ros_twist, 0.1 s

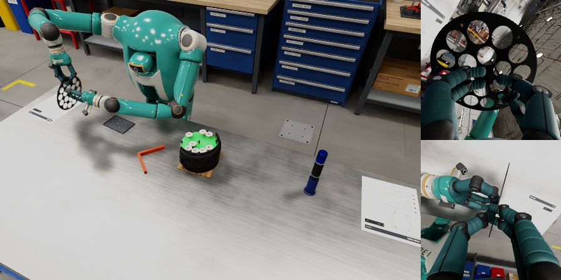R 412 -225 293, 0 0 -100, 35 -94 0, 0, tips 0 -1 143, 12 3 145, -12 1 145. L 423 -241 235, 13 -98 13, 60 18 78, 15, tips 0 17 129, 12 -16 130, -12 -16 130. Base. Camera 1238 871 1007, -68 -31 -67, -41 91 -1

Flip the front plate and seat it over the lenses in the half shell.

right_twist: {linear: {x: 0.000, y: 0.000, z: 0.000}, angular: {x: 0.00, y: 0.00, z: 0.00}}
right_gripper: {position: 0.000}
right_thumb: {thumb_x: 0.000, thumb_y: 0.000, thumb_z: 0.000}
right_index: {index_x: 0.000, index_y: 0.000, index_z: 0.000}
right_middle: {middle_x: 0.000, middle_y: 0.000, middle_z: 0.000}
left_twist: {linear: {x: 0.001, y: -0.004, z: 0.002}, angular: {x: -0.23, y: -0.01, z: -0.12}}
left_gripper: {position: 0.007}
left_thumb: {thumb_x: 0.000, thumb_y: 0.000, thumb_z: 0.000}
left_index: {index_x: 0.000, index_y: 0.000, index_z: 0.000}
left_middle: {middle_x: 0.000, middle_y: 0.000, middle_z: 0.000}
cmd_vel: {linear: {x: 0.000, y: 0.000}, angular: {z: 0.00}}
